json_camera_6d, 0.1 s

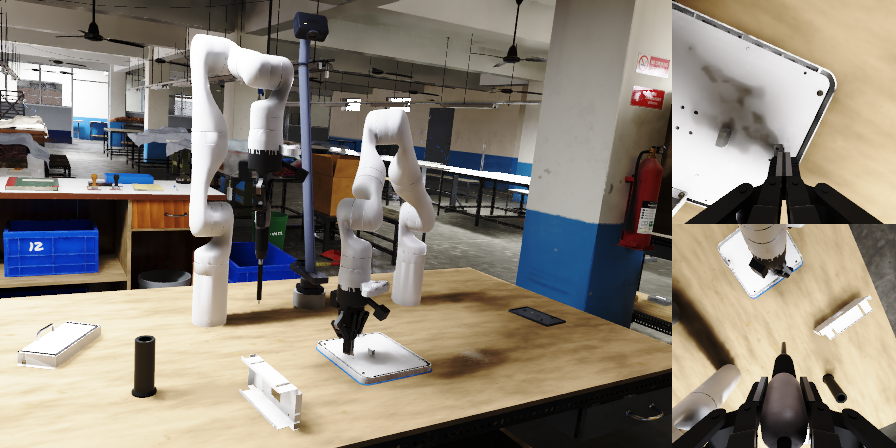R -162 -17 1200, -7 98 18, -4 18 -98, 34. L 30 282 1279, -8 98 18, -59 10 -80, 0. Camera 551, 8 -98 -18
{"right": {"position": [-0.162, -0.017, 1.200], "rotation": [0.997, 0.075, -0.029, -0.042, 0.179, -0.983], "gripper": 0.034}, "left": {"position": [0.030, 0.282, 1.279], "rotation": [0.801, 0.167, -0.575, -0.594, 0.097, -0.798], "gripper": 0.000}}

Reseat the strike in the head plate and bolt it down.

{"right": {"position": [-0.162, -0.018, 1.200], "rotation": [0.997, 0.074, -0.029, -0.042, 0.179, -0.983], "gripper": 0.000}, "left": {"position": [0.019, 0.281, 1.274], "rotation": [0.724, 0.177, -0.667, -0.686, 0.078, -0.724], "gripper": 0.000}}
